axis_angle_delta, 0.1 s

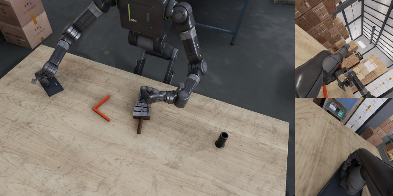R 509 -474 -1, -1 -9 -100, -20 -98 9, 0, tips 18 38 105, 19 52 107, 7 43 71, -10 40 63, -21 40 57. L 464 174 234, -25 -95 19, -97 23 -11, 0, tips 69 -94 79, 22 -33 69, 5 -29 61, -12 -28 58, -29 -50 72. Base. Camera 1167 517 1083, -58 -25 -77, -40 91 1

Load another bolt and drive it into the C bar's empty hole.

right position: 0.0 0.0 0.1; thumb: 0.1 0.2 -0.1; index: 0.0 -0.3 -0.1; middle: 0.0 0.0 -0.2; ring: 0.0 0.0 -0.3; little: 0.0 0.0 -0.2
left position: 0.0 0.0 0.0; rotation: 0.88 -0.48 0.00 0.2; thumb: -0.4 -0.2 0.1; index: 0.1 -0.2 -0.5; middle: 0.0 -0.3 -0.2; ring: 0.0 -0.3 -0.4; little: 0.0 0.0 -0.1
base: 0.0 0.0 0.0
